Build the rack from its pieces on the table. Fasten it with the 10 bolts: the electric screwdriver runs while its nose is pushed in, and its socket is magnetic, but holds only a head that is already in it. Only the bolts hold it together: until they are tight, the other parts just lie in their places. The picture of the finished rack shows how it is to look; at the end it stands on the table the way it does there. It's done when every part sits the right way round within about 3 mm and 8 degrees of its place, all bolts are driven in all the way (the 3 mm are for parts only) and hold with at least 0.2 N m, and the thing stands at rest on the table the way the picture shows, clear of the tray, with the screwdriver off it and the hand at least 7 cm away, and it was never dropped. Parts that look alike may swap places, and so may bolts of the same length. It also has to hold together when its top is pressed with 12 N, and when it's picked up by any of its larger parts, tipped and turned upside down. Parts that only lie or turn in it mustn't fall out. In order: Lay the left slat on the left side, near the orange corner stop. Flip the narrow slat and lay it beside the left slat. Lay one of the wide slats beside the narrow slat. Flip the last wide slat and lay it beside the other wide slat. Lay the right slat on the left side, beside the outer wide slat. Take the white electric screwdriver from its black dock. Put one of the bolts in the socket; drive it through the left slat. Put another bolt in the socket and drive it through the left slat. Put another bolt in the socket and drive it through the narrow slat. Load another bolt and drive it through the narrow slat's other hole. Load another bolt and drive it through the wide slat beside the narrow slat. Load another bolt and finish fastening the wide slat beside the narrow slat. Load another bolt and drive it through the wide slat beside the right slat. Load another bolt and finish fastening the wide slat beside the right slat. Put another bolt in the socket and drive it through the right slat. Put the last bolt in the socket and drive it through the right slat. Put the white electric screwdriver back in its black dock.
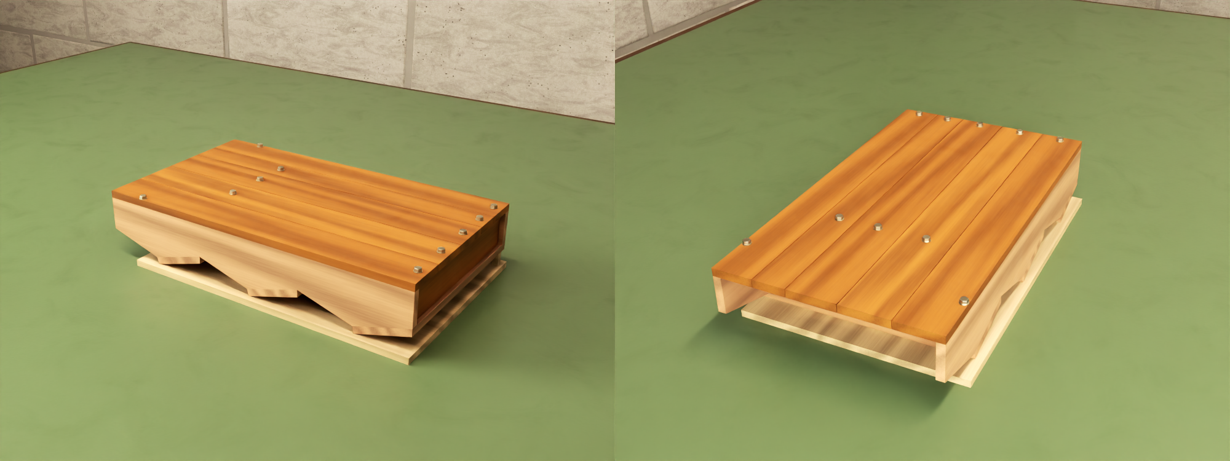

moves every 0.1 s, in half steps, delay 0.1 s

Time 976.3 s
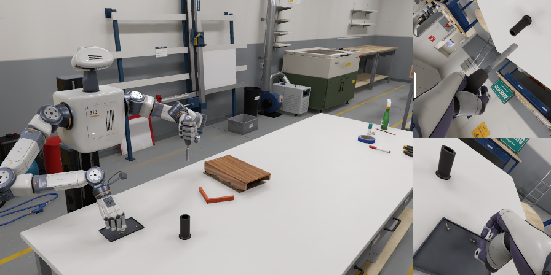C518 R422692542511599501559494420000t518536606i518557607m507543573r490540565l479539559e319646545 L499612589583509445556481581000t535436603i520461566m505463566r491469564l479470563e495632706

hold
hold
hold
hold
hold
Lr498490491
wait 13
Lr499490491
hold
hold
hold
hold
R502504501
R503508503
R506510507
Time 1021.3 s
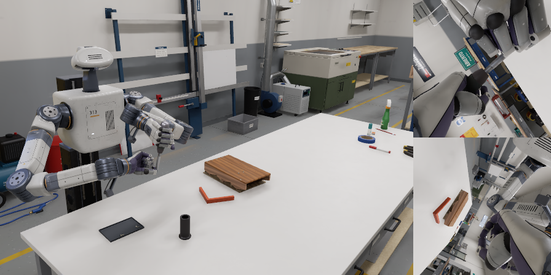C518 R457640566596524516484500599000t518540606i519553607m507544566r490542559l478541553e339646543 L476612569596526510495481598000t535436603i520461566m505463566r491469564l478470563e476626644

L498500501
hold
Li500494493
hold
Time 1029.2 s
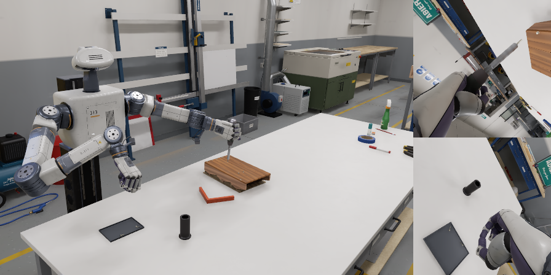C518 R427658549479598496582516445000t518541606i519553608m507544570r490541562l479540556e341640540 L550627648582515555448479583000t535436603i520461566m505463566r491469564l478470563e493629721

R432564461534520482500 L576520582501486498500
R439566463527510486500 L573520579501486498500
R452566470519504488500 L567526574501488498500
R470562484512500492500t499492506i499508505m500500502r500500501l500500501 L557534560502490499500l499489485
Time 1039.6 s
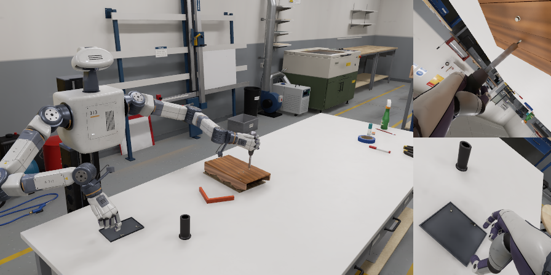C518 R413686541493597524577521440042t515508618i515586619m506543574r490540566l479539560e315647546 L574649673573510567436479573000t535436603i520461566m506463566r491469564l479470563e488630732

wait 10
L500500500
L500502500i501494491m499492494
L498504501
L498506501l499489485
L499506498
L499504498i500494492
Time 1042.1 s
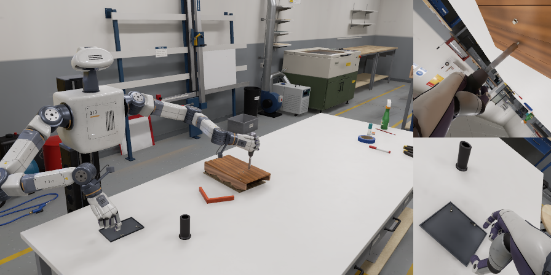C518 R412685541493597524577521440042t515508618i515586619m506543574r490540566l479539560e315647546 L574651673573510567435479573000t535436603i520461566m505463566r491469564l478470563e488631732

hold
hold
hold
hold
Li500494492
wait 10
L501500502
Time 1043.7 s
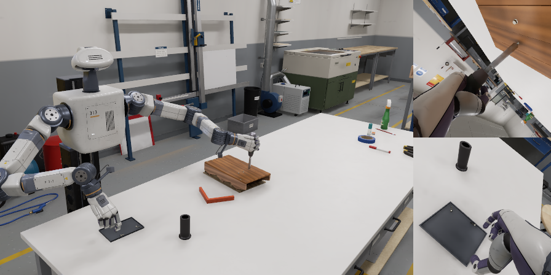C518 R412685541493597524577521440042t515508618i515586619m506543574r490540566l479539560e315647546 L574651673573510567435479573000t535436603i520461566m505463566r491469564l478470563e488631732

hold
hold
L499500498
L501500498l499489484
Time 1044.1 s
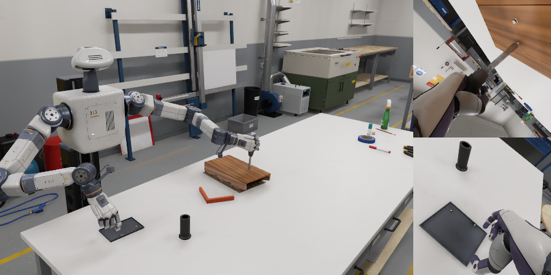C518 R412685541493597524577521440042t515508618i515586619m506543574r490540566l479539560e315647546 L574651673573511567436479574000t535436603i520461566m505463566r491469564l478470563e488631732

L505500496
L506500498m500492495
L503500503r499489492
hold
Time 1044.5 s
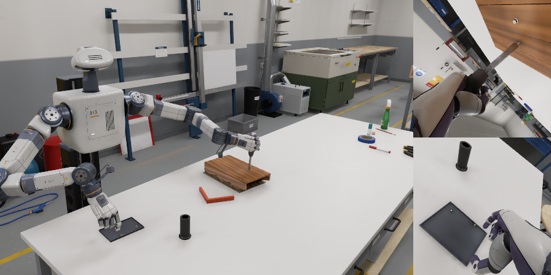C518 R412685541493597524577521440042t515508618i515586619m506543574r490540566l479539560e315647546 L575651673573511567436478574000t535436603i520461566m506463566r491469564l478470563e488631732

L501498502i500494493
L500498500499498498500
Ll500489484
Lr499490491
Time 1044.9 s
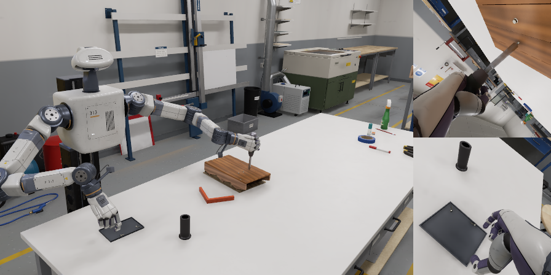C518 R412685541493597524577521440042t515508618i515586619m506543574r490540566l479539560e315647546 L574651673573511567436479573000t535436603i520461566m506463567r491468564l478470563e488631732

Lm499492494
hold
hold
hold
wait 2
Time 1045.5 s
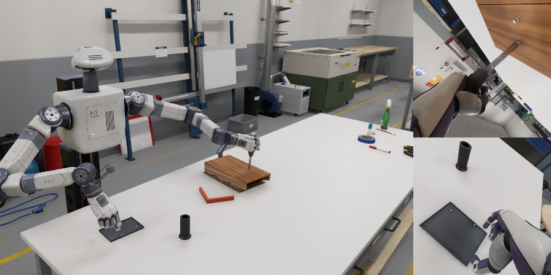C518 R412685541493597524577521440042t515508618i515586619m506543574r490540566l479539560e315647546 L574651673573511567436479573000t535436603i520461566m505463566r491469564l479470563e488631732

hold
hold
hold
Lr498490491
hold
hold
Lm500492494
Ll499489485
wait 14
Lr499489492
Ll499489484
hold
hold
hold
hold
hold
hold
hold
L500500500
hold
Lr498490491
hold
hold
hold
hold
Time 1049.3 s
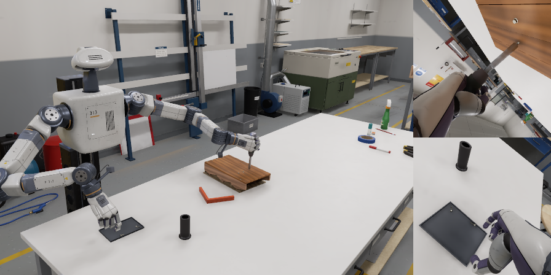C518 R412685541493597524577521440042t515508618i515586619m506543574r490540566l479539560e315647546 L574651673573511567435479573000t535436603i520461566m506463566r491469564l478470563e488631732

Lr499490491
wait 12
Lm499492495
Ll500489484
hold
hold
hold
hold
hold
Lm500492494
hold
hold
hold
hold
hold
Lr498489492l499489485
hold
hold
hold
hold
Lr499490491
hold
hold
hold
hold
hold
hold
hold
hold
hold
Ll499489484
hold
L500500500
L498500501
hold
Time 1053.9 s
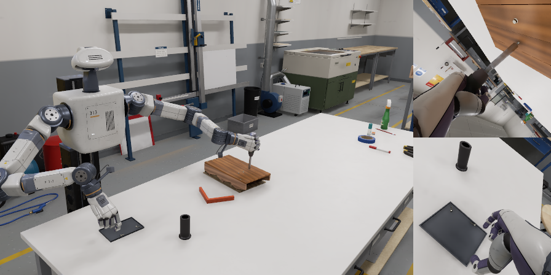C518 R412685541493597524577521440042t515508618i515586619m506543574r490540566l479539560e315647546 L574651673573511567436479573000t535436603i520461566m505463566r491469564l478470563e488631732

L500502500
L500506500
L500510500501500498500
L500514500
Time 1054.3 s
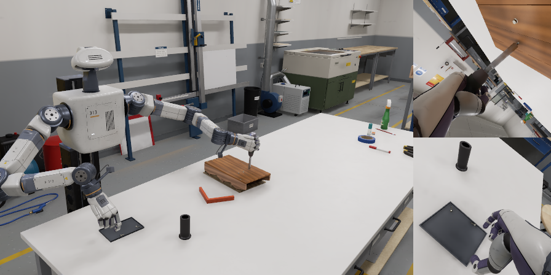C518 R412685541493597524577521440042t515508618i515586619m506543574r490540566l479539560e315647546 L574651674573511567435479573000t535436603i520461566m505463566r491469564l478470563e488631732

L500516500
L502514499
hold
L502512499
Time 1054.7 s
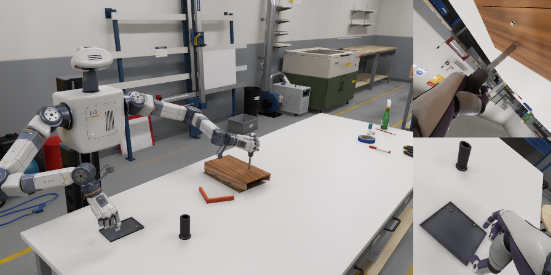C518 R412685541493597524577520440042t515508618i515586619m506543574r490540566l479539560e315647546 L574652674573511567435480573000t535436603i520461566m505463566r491469564l478470563e488631732

hold
L502512499
L502512499
hold
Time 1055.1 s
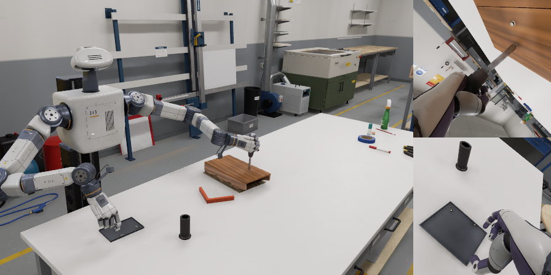C518 R412685541493597524577520440042t515508618i515586619m506543574r490540566l479539560e315647546 L574652674573511567435480574000t535436603i520461566m505463566r491469564l478470563e488631732

Li501494493
hold
hold
hold
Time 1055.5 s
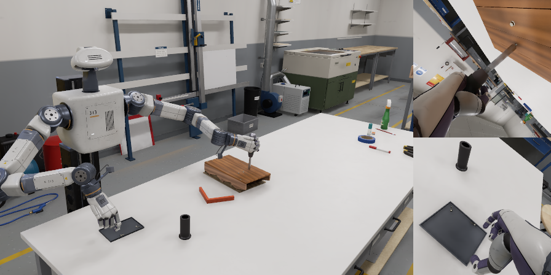C518 R412685541493597524577520440042t515508618i515586619m506543574r490540566l479539560e315647546 L574652674573511567435480574000t535436603i521461566m505463566r491469564l478470563e488631732

hold
hold
Li500494493
L502512499
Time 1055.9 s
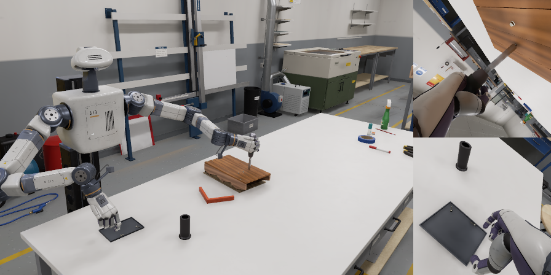C518 R412685541493597524577520440042t515508618i515586619m506543574r490540566l479539560e315647546 L574652674573511567435480574000t535436603i521461566m505463566r491469564l478470563e488631732

hold
Ll500489484
hold
hold
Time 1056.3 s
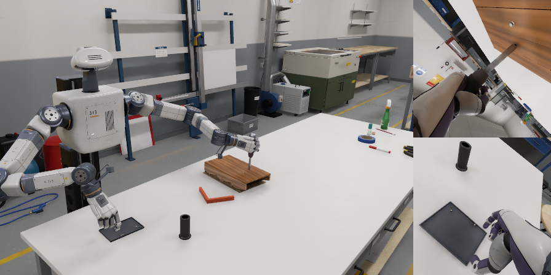C518 R412685541493597524577520440042t515508618i515586619m506543574r490540566l479539560e315647546 L574652674573511567435480574000t535436603i520461566m505463566r491469564l479470563e488631732

L499512498
hold
hold
L502512499
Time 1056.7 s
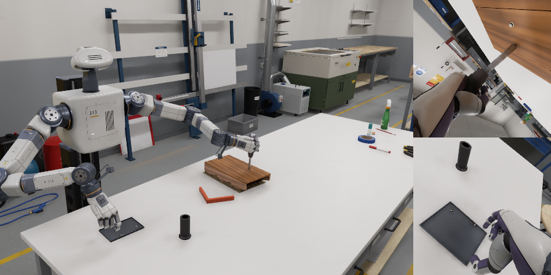C518 R412685541493597524577520440042t515508618i515586619m506543574r490540566l479539560e315647546 L574652674573511567435480574000t535436603i520461566m505463566r491469564l479470563e488632732

hold
Ll499489485
hold
hold
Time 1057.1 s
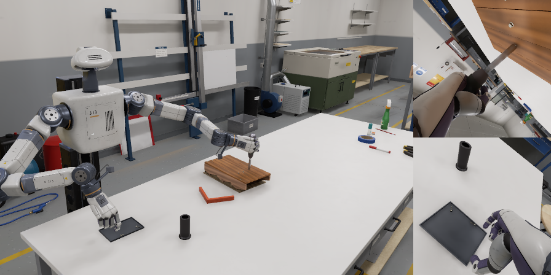C518 R412685541493597524577520440042t515508618i515586619m506543574r490540566l479539560e315647546 L574652674573511567435480574000t535436603i520461566m505463566r491469564l479470563e488632732

L502512499
hold
hold
hold
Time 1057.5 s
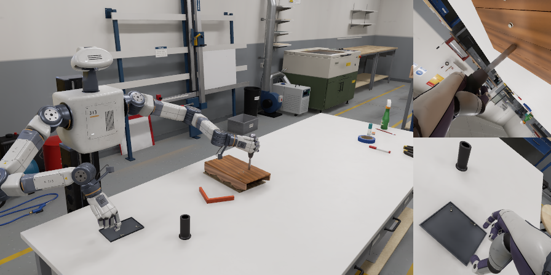C518 R412685541493597524577520440042t515508618i515586619m506543574r490540566l479539560e315647546 L574653674573511567435480574000t535436603i520461566m505463566r491469564l478470563e488632732

hold
L499512498
hold
hold
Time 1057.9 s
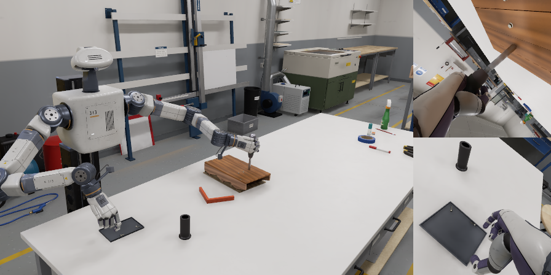C518 R412685541493597524577520440042t515508618i515586619m506543574r490540566l479539560e315647546 L574653674573511567435480574000t535436603i520461566m505463566r491469564l478470563e488632732

L502512499i500494492
hold
hold
hold
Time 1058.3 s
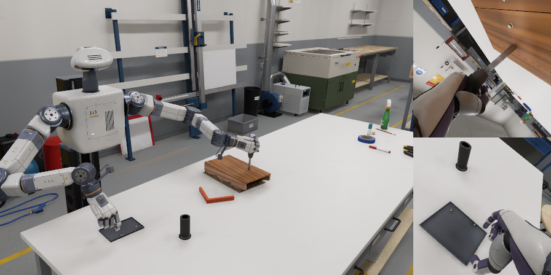C518 R412685541493597524577520440042t515508618i515586619m506543574r490540566l479539560e315647546 L574653674573511568435480573000t535436603i520461566m505463566r491469564l478470563e488632732

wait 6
L500508500504498499500
L498504501502492499500
L497500503502488499500
L498496501
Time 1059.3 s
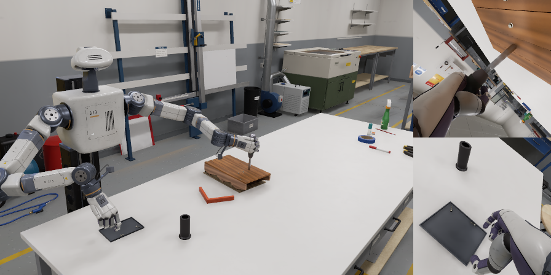C518 R412685541493597524577520440042t515508618i515586619m506543574r490540566l479539560e315647546 L574653674572511569434480572000t535436603i520461566m505463566r491469564l478470563e488632731

L500492500
L501492498
L502492499l500489485
L500488500
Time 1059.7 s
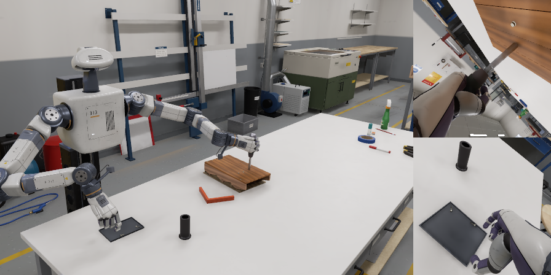C518 R413686541493597524577521440042t515508618i515586619m506543574r490540566l479539560e315647546 L574652674569511571432479570000t535436603i520461566m505463566r491469564l478470563e489632730

hold
hold
R500500500
hold
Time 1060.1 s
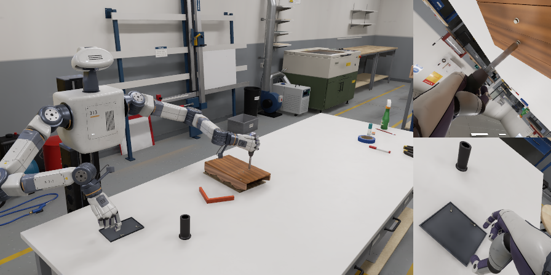C518 R412685541493597524577521440042t515508618i515586619m506543574r490540566l479539560e315647546 L574650674569510571431479570000t535436603i520461566m505463566r491469564l479470563e489632730

hold
hold
hold
hold
hold
hold
Ll499489485
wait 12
Lr498490492
hold
hold
hold
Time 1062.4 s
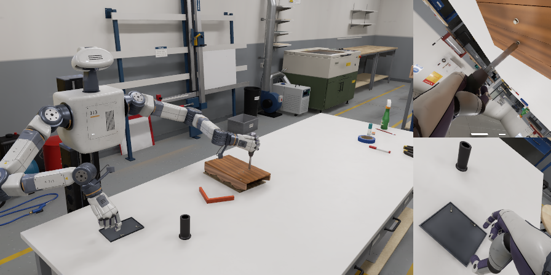C518 R413685541493597524577521440042t515508618i515586619m506543574r490540566l479539560e315647546 L574651674569510571431479570000t535436603i520461566m506463566r491469564l479470563e489632730

hold
hold
Lm500492493
hold
hold
hold
Lr499490491
hold
Lm499492494
hold
hold
hold
Ll499489484
hold
hold
hold
hold
hold
hold
Lm500492494
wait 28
Li500494493
hold
hold
hold
hold
hold
Li500494492
hold
hold
hold
hold
hold
hold
hold
hold
hold
hold
hold
R505502503500510500500
R512506507500524500500
R523510514500542500500
R533512520500556500500 L500498500
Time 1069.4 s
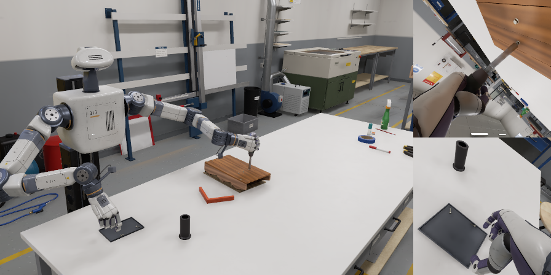C518 R414686541494597524573521434042t515508618i515586619m506543574r490540566l479539560e316649547 L574650674569510571431479570000t535436603i520461566m506463566r491469564l478470563e489632730

R538514522500562500500e560536514
R537516520500560500500
R525518516498546501500
R513520509498528501500
